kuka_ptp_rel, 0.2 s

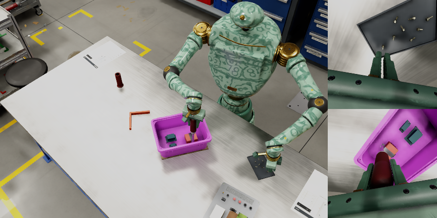R joints 76 16 -62 82 116 -136 -77, 534 -86 208, 0 0 -100, 8 -100 0, 35. L joints 80 48 -99 80 100 -83 157, 513 359 40, -1 12 -99, -99 -12 0, 7. Torso joints 325. Base. Camera 1448 301 1521, -55 -34 -76, -47 88 -6

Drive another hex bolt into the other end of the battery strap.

R: PTP_REL {A1 -0.42, A2 0.13, A3 0.00, A4 0.38, A5 -0.40, A6 0.24, A7 -0.03}
R: GRIP(22.2)
L: PTP_REL {A1 0.02, A2 0.02, A3 -0.01, A4 0.07, A5 -0.01, A6 -0.02, A7 0.06}
L: GRIP(8.3)
